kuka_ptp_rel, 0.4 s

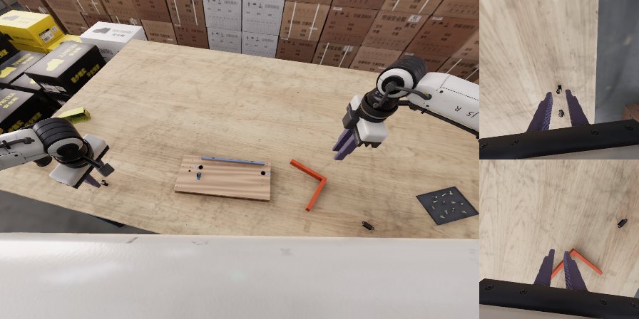R joints 67 56 -77 99 -103 86 -43, 461 -300 108, 0 0 -100, -100 9 0, 22. L joints 58 73 -86 111 53 -78 120, 390 449 50, 9 33 -94, -96 27 0, 31. Torso joints 398. Base. Camera 138 1 591, 52 1 -86, 1 -100 0

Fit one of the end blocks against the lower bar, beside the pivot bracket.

L: PTP_REL {A1 -1.52, A2 -1.29, A3 -0.32, A4 -1.66, A5 -0.83, A6 0.74, A7 2.74}
